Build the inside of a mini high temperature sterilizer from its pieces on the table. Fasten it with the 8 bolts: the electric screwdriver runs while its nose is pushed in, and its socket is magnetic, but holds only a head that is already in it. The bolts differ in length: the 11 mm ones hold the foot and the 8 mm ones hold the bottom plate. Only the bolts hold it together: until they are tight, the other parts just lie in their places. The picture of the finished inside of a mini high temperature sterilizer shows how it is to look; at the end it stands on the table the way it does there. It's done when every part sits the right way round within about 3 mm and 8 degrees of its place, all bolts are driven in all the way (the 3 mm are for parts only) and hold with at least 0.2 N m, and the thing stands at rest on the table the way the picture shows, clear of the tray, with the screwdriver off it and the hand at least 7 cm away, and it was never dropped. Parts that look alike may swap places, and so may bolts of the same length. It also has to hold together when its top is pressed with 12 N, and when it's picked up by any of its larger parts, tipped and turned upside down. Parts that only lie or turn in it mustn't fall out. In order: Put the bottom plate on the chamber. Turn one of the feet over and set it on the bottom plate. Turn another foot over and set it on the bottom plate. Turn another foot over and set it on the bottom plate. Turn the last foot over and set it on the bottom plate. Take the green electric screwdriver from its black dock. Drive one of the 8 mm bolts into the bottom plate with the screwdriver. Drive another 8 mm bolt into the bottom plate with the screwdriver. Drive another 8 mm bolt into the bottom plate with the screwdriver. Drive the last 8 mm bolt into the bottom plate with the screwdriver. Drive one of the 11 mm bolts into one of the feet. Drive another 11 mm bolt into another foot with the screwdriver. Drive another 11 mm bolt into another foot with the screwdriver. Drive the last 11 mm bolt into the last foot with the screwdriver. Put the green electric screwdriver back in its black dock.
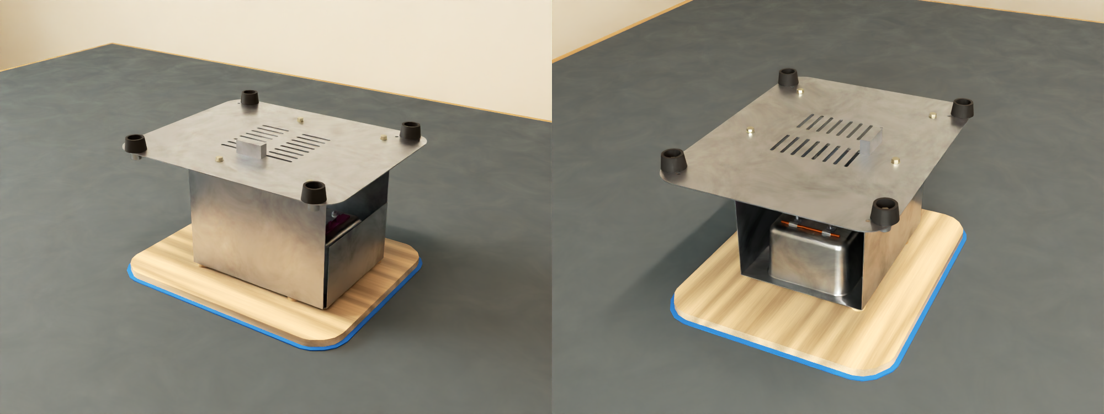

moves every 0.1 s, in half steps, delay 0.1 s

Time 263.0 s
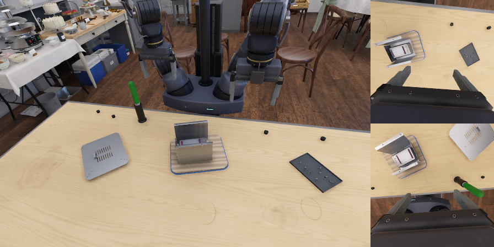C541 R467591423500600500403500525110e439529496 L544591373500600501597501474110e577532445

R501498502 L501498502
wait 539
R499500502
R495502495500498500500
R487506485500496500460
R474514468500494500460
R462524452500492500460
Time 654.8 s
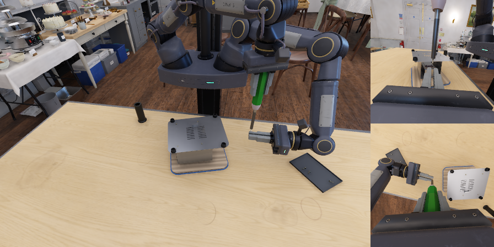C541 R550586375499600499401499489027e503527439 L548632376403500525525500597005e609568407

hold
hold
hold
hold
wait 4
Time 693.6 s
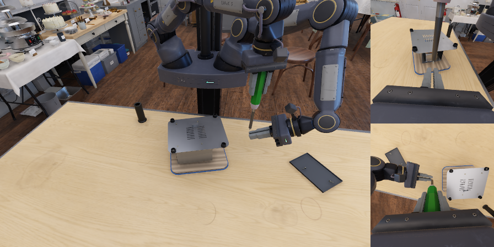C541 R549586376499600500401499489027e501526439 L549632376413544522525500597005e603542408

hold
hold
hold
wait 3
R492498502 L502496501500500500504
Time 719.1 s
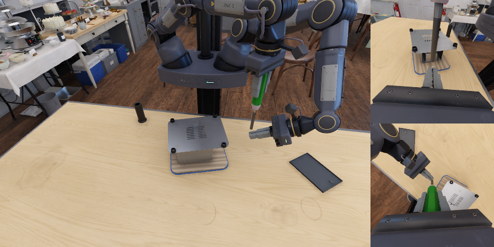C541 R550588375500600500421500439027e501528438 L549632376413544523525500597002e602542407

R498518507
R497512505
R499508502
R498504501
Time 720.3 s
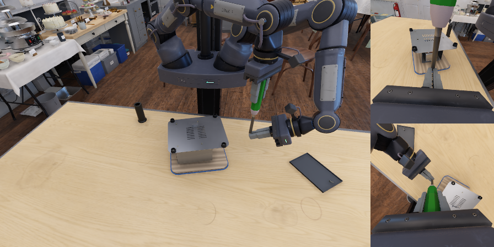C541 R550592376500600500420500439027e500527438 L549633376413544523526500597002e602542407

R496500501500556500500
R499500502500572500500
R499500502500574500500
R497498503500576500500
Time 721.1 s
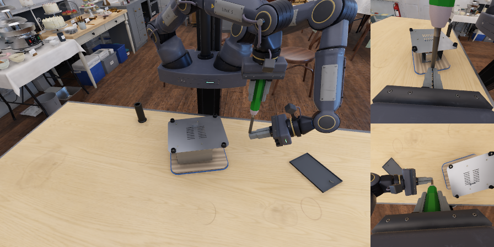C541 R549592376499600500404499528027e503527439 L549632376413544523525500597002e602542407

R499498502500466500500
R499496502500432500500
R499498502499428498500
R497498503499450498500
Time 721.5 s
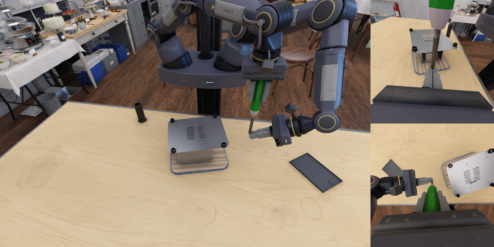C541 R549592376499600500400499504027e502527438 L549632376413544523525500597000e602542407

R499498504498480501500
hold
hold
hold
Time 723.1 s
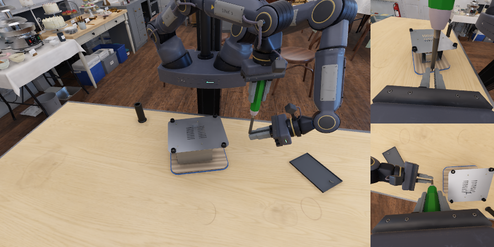C541 R549592376499600500401499489027e502527438 L549632376413544523525500597016e602542407

R497486503
R497476505
R499470504
R499468504
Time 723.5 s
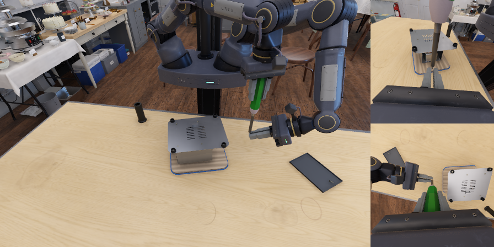C541 R549589376499600500401499489027e502526439 L549632376413544523525500597005e602542407

R499474504
R499484504
hold
hold
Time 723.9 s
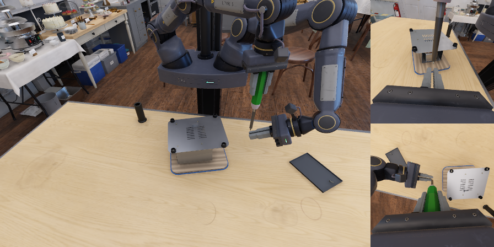C541 R549586376499600500401499489027e502526439 L549632376413544523525500597005e602542407

R497496503
hold
hold
hold
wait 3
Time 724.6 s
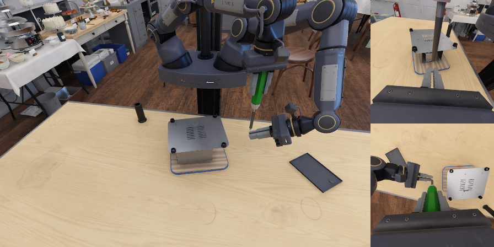C541 R549586376499600500401499489027e502526439 L549632376413544523525500597005e602542407

hold
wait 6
R493496506 L502496501500500500505
R484498509 L508492500
R464498514 L522490496497500497500
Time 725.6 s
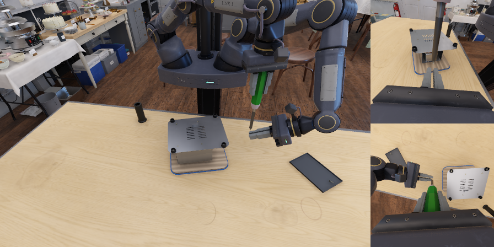C541 R549586376499600500401499489027e501524440 L550632376413544523525500597005e602542407

R440498523 L538490487490500488500
R420498533 L556496478483502478500
R405498541 L574506467475506463500
R400500542 L586520459470508452500
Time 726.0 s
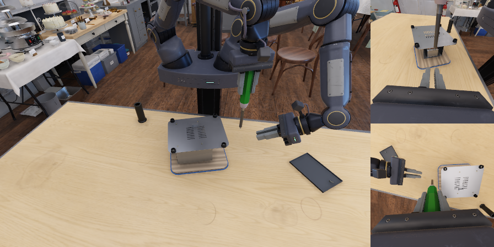C541 R536586381500600499401500489027e488510445 L559631372419555520527505596010e602536410

R399498538 L593532455466510445500
R399500538 L599536454465510441500
R397500539 L601534451466512439500
R397502541 L601532451468514438500
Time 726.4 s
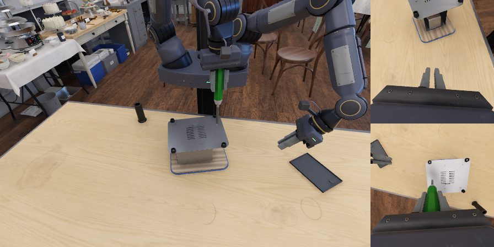C541 R515587388500600499401500489027e474500452 L579638362448585508537515592010e597530410

R402500542 L599532452468514438500
R404500541 L601532451470514436500
R397498541 L605530450472516435500
R401498538 L599528452477514438500
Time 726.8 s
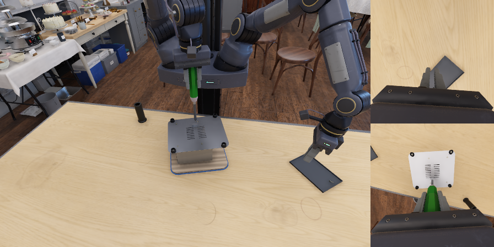C541 R495588396500600499401500489027e461494461 L600645352489599491553513584010e589529407

R410498533 L590528457480514441500
R430498526 L569526464483510453500
R451498518 L547526476489508468500
R470498512 L528526488493504481500
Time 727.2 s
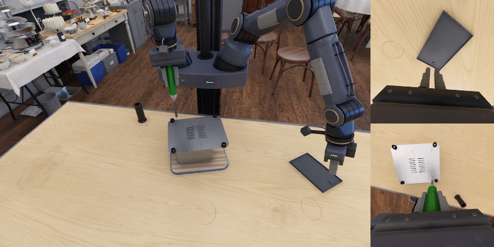C541 R478588402500600499401500489027e452491467 L617651343523595478563503578010e579536400

R488498510 L510522497
L500514500
R499496502 L499504502499500498500
hold
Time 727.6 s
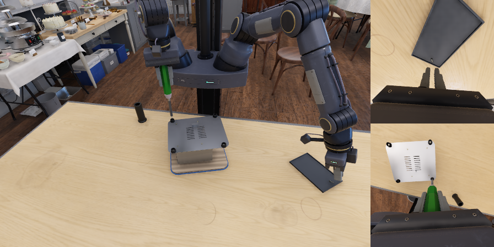C541 R475588403499600500401499489027e452491468 L619655342528593476564501577010e577539399

L499498502
hold
hold
hold
hold
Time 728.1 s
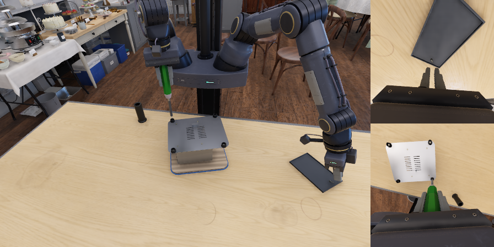C541 R475588403499600500401499489027e452491468 L619655342528593476564500577010e577539398

hold
hold
hold
hold
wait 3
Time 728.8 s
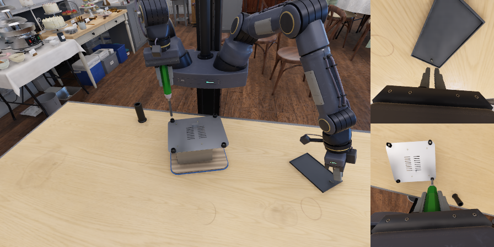C541 R475588403499600500401499489027e452491468 L619655342528593476564500577010e577539398

hold
hold
hold
hold
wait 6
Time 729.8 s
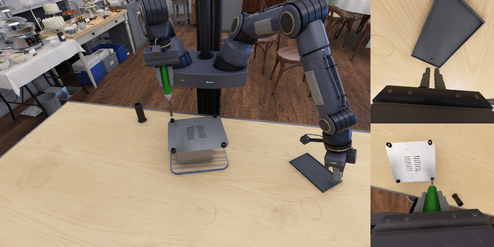C541 R475588403499600500401499489027e452491468 L619655342528593476564500577010e577539398

hold
hold
hold
hold
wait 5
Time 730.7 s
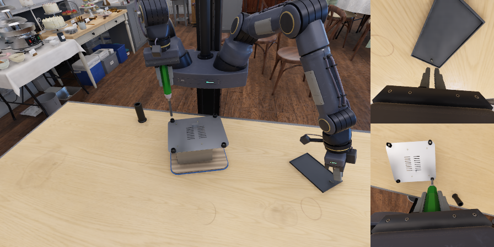C541 R475588403499600500401499489027e452491468 L619655342528593476564500577010e577539398

hold
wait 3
R499498502 L499500502
R499502502 L499506502
R499508502 L499516502
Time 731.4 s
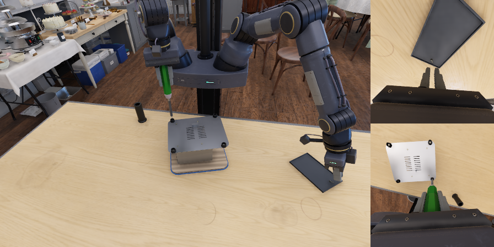C541 R475588403499600500401499489027e452491468 L619656342528593476564500577010e577540398

R497512505 L498524501500498500500
R497512505 L498526501
R499510504 L499520502
R499506502 L499514502
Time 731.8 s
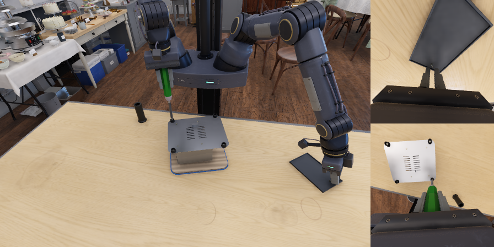C541 R475591403499600500401499489027e452492467 L619661342529593476564500577010e577544397

R499502502 L499510502
R499502502 L501506502
R499502502 L501502502
R499502502
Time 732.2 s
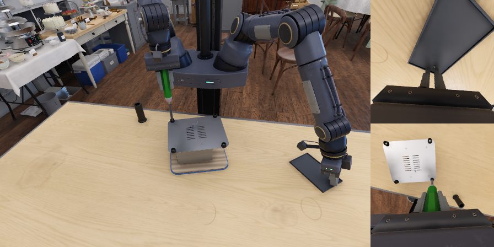C541 R475592403500600500401500489027e452492466 L619663342529593476564500577010e577546396

hold
R499500502
R499498502
hold
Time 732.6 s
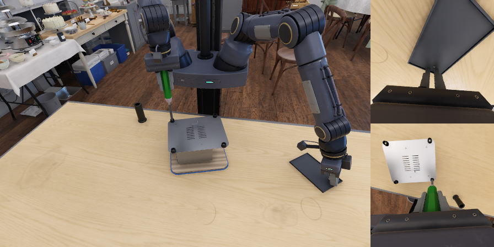C541 R475593403500600500401499489027e452492466 L619663342529593476564500577010e577546396

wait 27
R501496502
hold
R501498502
R501500502
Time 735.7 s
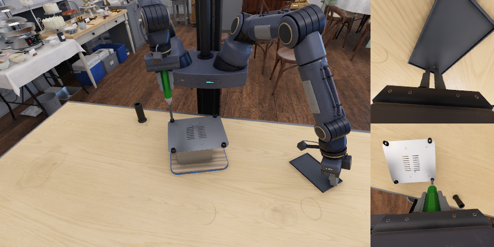C541 R475593403499600500401499489027e452492466 L619663342529593476564500577010e577546396

R501502502
R499502504
R499502504
hold
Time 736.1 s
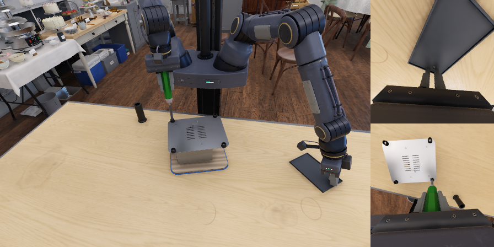C541 R475594404500600500401499489027e452492466 L619663342529593476564500577010e577546396

hold
R499498502 L501502502500500500490
hold
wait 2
L501502504
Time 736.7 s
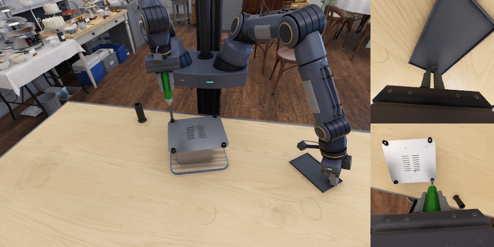C541 R475594404500600500401500489027e452492466 L619663341528593476564501577001e577546396

hold
hold
hold
hold
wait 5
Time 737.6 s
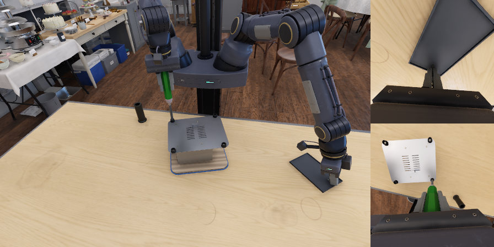C541 R475594404500600500401500489027e452492466 L619663342528593476564501577001e577546396

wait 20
R499500502 L501496504
R499502502 L501486504
R499504502 L491470507501498504500
R499508502 L476456511503496512500
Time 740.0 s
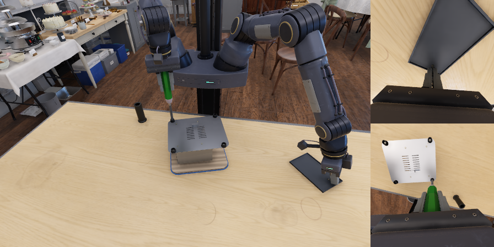C541 R475594404499600500401499489027e452492466 L619660342528593476563501578001e577543397

R499510504 L453456524509494525500
L429464536513490540500
R499508502 L409468548518486549500
L398468553521486554500
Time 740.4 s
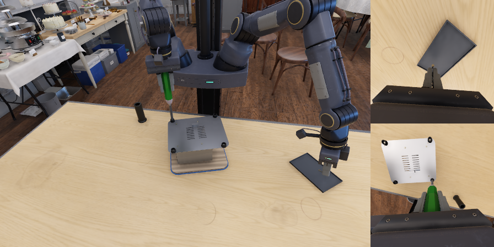C541 R475595404499600499401499489027e453492465 L606653349505599485556509582001e585533403

L393466555522486556500e553480533
L391466555524486556500
L393464555526486555500
R499506504 L394462552528486555500
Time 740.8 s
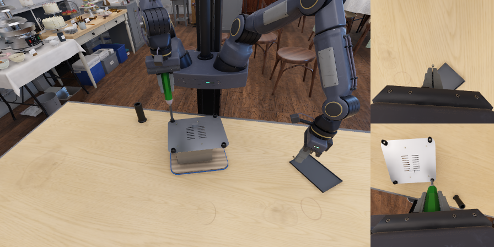C541 R475595404499600500401499489027e452493465 L584646359468595500543514589001e593530409

L394462552530486554500
R499508502 L392460553532488555500
L394460552531488554500
L399460549533490551500
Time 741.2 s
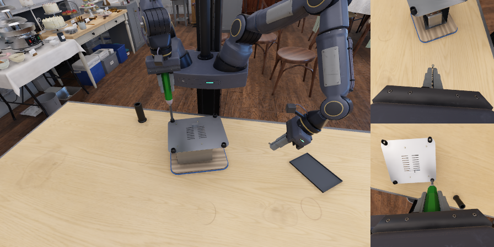C541 R475595404499600500401499489027e453493465 L563638369435575514530508595002e599532410

L418466539528492542500
L442474531519494532500
R499508502 L464484520512496520500
hold
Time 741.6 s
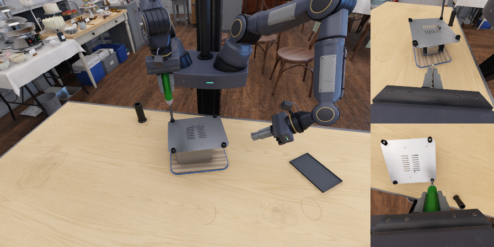C541 R475595403499600500401499489027e453493465 L550633376419555521525500597002e601536409

hold
L499498502
L499498502500500500500
hold
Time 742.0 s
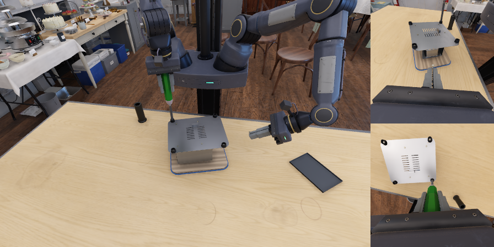C541 R475595403499600500401499489027e453493465 L550633376419554521525500597002e601537409

hold
R499506504
hold
R499508504
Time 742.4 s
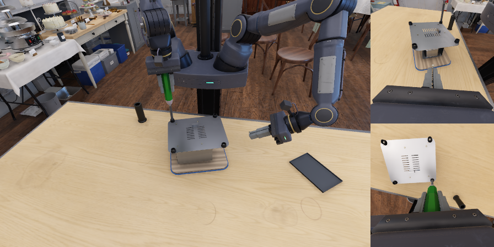C541 R475595404499600500401499489027e453493465 L550633376419554521525500597002e601537409

hold
hold
R499506502
hold
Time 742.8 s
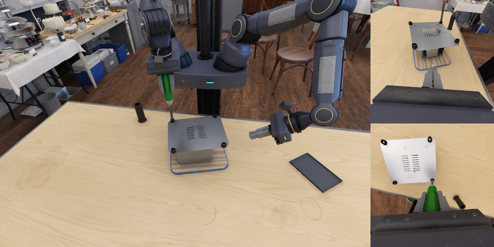C541 R475595404499600500401499489027e453493465 L550633376419554521525500597002e601537409

R499508502
hold
hold
hold
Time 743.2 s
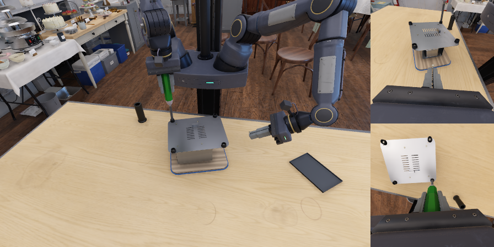C541 R475596404499600500401499489027e453493465 L550633376419554521525500597002e601537409

hold
hold
hold
hold
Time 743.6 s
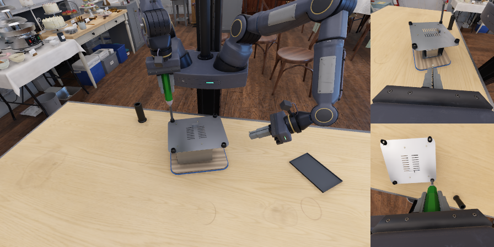C541 R475596404499600500401499489027e453493465 L550633376419554521525500597002e601537409

hold
hold
hold
hold
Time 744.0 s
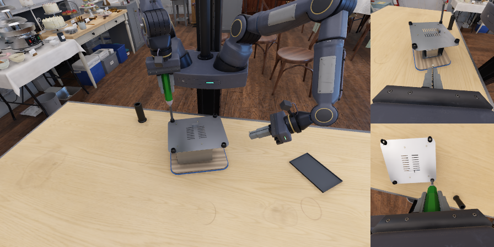C541 R475596404499600500401499489027e453493465 L550633376419554521525500597002e601537409

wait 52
R499504502
R499500502
R497490503
R499480502
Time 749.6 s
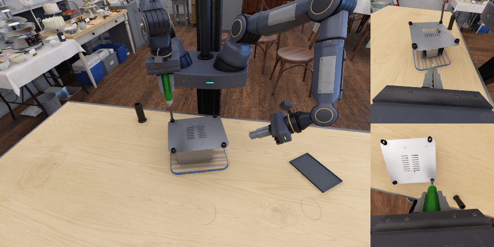C541 R475595403499600500401499489027e452493465 L550633376419554521525500597002e601537409

R506468500500498500500
R521458494500496500500
R546464485500490500500
R566478477500486500500
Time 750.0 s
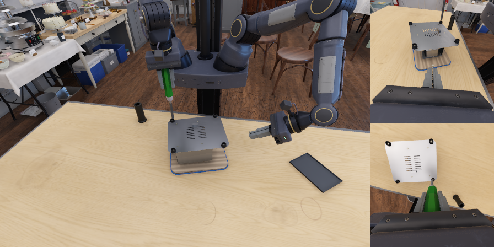C541 R478589402500600500401500487027e454493466 L550633376419554521525500597002e601537409

R586490472500482500500
R593494468499480498500 L499500502
R597494467498478499500
R600494464498478499500
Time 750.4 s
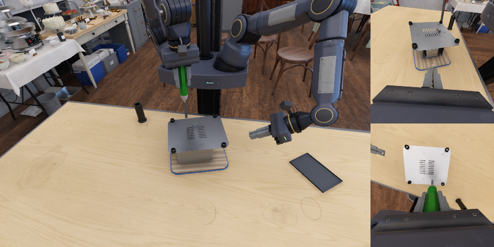C541 R496587396500600500403500474027e463497458 L550633376419554521525500597002e601537409

R598494465500480500500
R600494464500480500500
R598494465498480499500
R597494467498480499500
